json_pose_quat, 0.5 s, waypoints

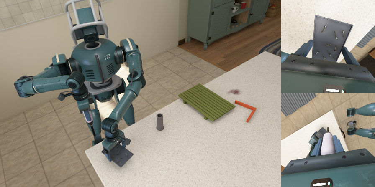R 481 -130 301, 0 0 -100, -100 0 0, 33. L 565 -46 73, 0 0 -100, 49 -87 0, 96. Base. Camera 1259 -72 1010, -74 20 -64, 33 94 -9
{"right": {"position": [0.481, -0.130, 0.301], "rotation": [0.002, 0.708, -0.706, 0.001], "gripper": 0.033}, "left": {"position": [0.565, -0.046, 0.073], "rotation": [0.001, -0.967, -0.254, 0.002], "gripper": 0.096}, "base": [0.000, 0.000, 0.000]}

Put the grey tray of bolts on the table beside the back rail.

{"right": {"position": [0.480, -0.130, 0.303], "rotation": [0.001, 0.708, -0.706, 0.001], "gripper": 0.000}, "left": {"position": [0.513, 0.091, 0.205], "rotation": [0.000, -0.995, -0.096, -0.001], "gripper": 0.086}}
